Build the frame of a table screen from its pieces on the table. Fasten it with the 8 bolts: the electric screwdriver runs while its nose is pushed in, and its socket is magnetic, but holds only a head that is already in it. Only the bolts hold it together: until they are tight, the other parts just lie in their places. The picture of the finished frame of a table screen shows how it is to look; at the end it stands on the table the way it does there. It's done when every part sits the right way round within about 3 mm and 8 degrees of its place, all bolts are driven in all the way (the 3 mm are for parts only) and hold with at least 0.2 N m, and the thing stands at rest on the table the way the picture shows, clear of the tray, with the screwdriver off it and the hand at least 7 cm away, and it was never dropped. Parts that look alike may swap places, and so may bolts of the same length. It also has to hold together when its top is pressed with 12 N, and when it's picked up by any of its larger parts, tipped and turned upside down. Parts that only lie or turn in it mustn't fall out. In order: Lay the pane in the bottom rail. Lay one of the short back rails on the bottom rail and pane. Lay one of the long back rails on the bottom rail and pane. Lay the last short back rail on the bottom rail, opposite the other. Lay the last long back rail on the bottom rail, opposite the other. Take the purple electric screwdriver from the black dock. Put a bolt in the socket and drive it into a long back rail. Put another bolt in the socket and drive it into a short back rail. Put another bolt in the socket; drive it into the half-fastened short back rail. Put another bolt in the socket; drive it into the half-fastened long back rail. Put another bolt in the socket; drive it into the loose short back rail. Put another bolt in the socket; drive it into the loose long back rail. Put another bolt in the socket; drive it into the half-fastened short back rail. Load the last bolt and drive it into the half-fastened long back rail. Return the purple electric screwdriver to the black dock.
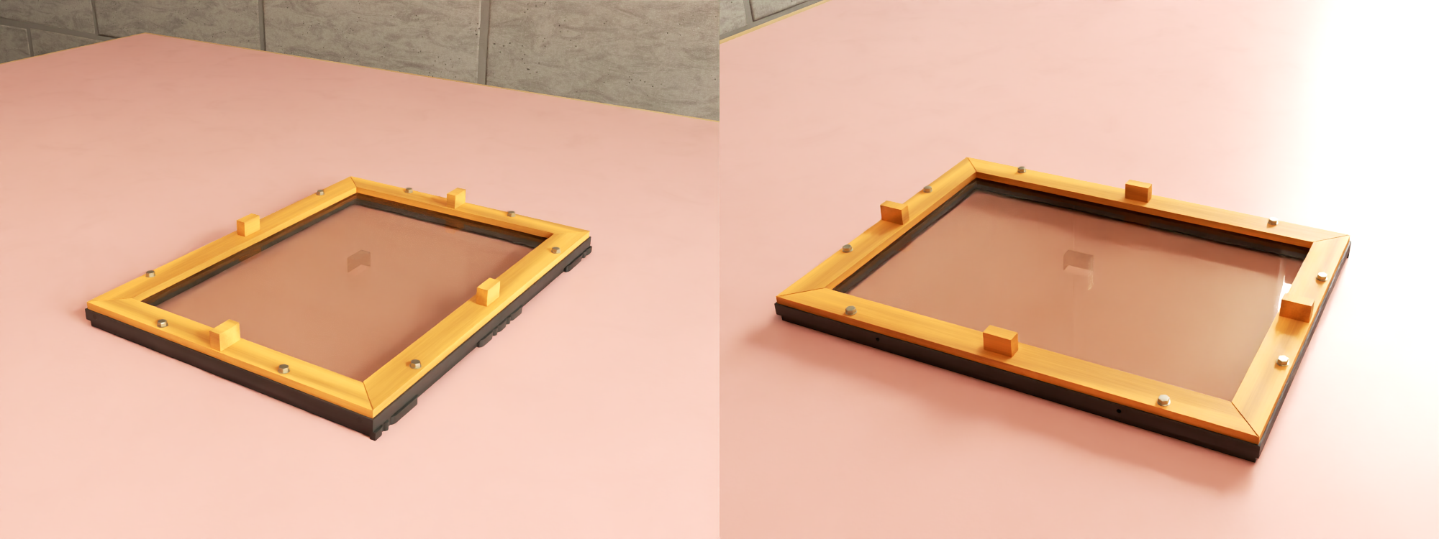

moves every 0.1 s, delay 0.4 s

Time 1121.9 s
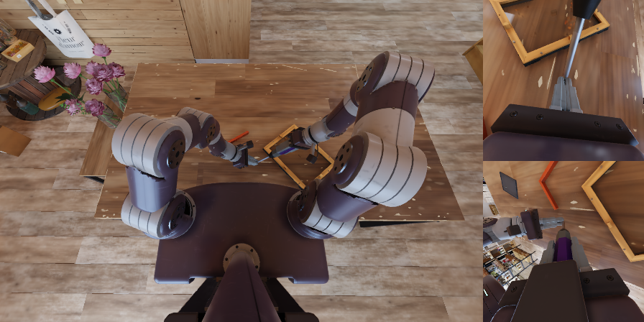C568 R541677335444583501582555517031e566563313 L518711335568573501502500400001e472602315 E500568

R498499498511484500500
R498499499510484500500
R499499499510484500500
R499500499511484501500
R499500498511484501500
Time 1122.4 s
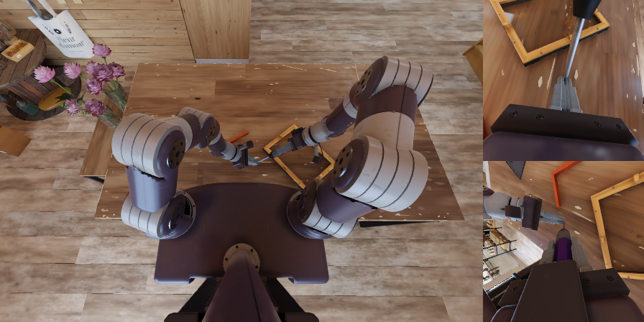C568 R541677335444583501571548551031e566564312 L518711335568573501502500400001e472602315 E500568

R499499498511483500500
R499498498511483500500
R499499499510484500500
R499499499508486500500
R499499499505492500500
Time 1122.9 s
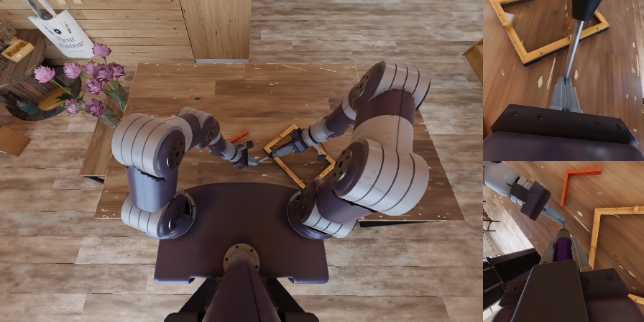C568 R541677335443582500551535578031e565565310 L518711335568573501502500400001e472602315 E500568

R499499498
hold
hold
Re498502497
hold
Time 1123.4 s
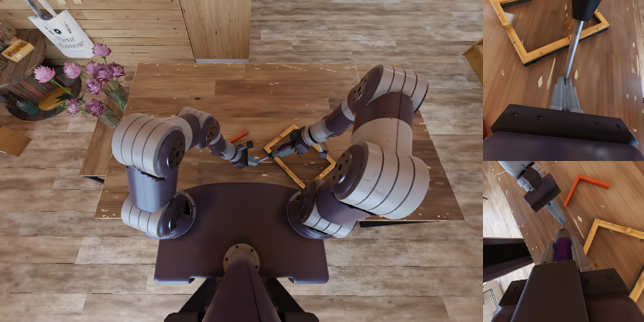C568 R541677335443582500532522592031e565566309 L519711335568573501502500400001e472602315 E500568

hold
hold
hold
hold
hold
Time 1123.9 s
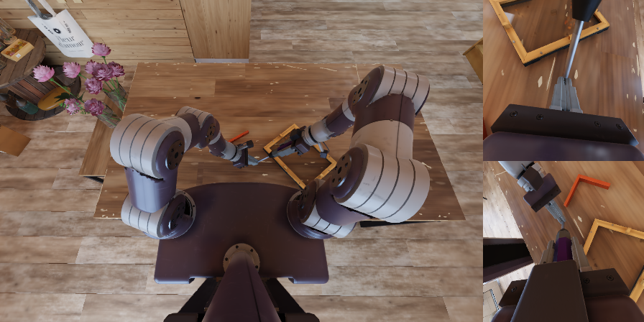C568 R541676335443582500533522592031e564565308 L518710335568573501502500400001e472601315 E500568

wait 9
L500500499501500500514
L500500499501500500508
L499499499
L499499499
hold
R500498499
R501497499
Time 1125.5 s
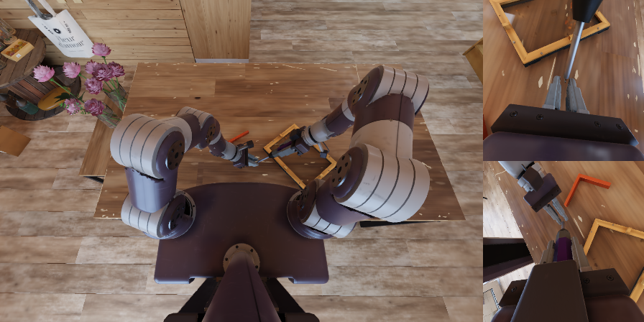C568 R541676335443582500532523592031e564566308 L519710335568573501501501400009e472602315 E500568

R501496499
R502494499
R504491500
R506489503499501499500 L500499500
R508489508499503497500 L501499501
R509492516499506495500 L505500503
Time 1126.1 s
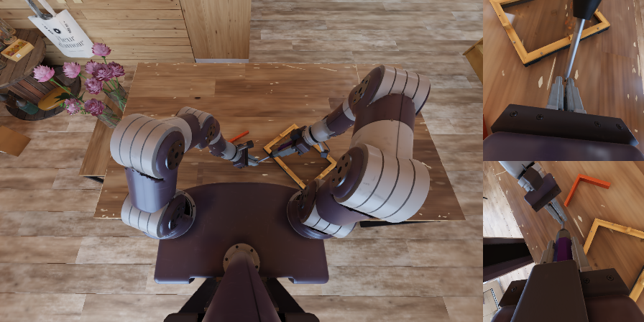C568 R542676335443582500532523592031e564565308 L519710335568573501502500400009e472602315 E500568

R509496524498508493500 L512500507500500501500
R510498529497510491500 L522501513500501502500
R511499533497511490500 L533502520500500504500
R512499534497511490500 L538503524500500504500
R512499534497511490500 L539503526501500504500
